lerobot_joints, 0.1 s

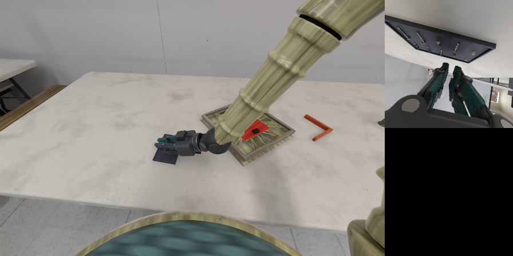R joints 142 5 32 140 -51 41 -9, 473 165 817, 17 88 -44, -98 19 0, 13. Torso joints 411. Base. Head 6 44. Camera 131 9 1263, 71 8 -70, 11 -99 0
{"j1.pos": 142.4, "j2.pos": 4.9, "j3.pos": 32.3, "j4.pos": 140.4, "j5.pos": -51.4, "j6.pos": 41.0, "j7.pos": -8.7, "grip.pos": 12, "t1.pos": 411.5, "forward.pos": 0.0, "left.pos": 0.0, "turn_left.pos": 0.0, "pan.pos": 6.2, "tilt.pos": 44.4}

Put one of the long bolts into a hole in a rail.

{"j1.pos": 141.6, "j2.pos": 4.6, "j3.pos": 31.8, "j4.pos": 140.3, "j5.pos": -51.4, "j6.pos": 41.7, "j7.pos": -9.5, "grip.pos": 12, "t1.pos": 411.4, "forward.pos": 0.0, "left.pos": 0.0, "turn_left.pos": 0.0, "pan.pos": 6.2, "tilt.pos": 44.4}
